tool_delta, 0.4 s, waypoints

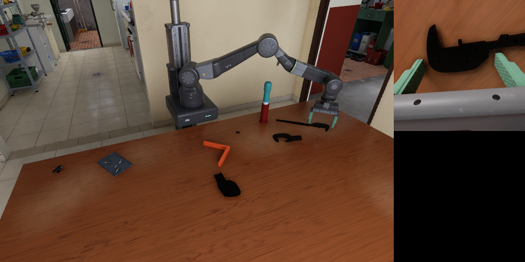R 639 690 1088, -1 100 0, -90 -1 43, 102. Base. Camera 703, -2 55 84, 100 4 0

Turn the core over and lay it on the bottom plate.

R502499485
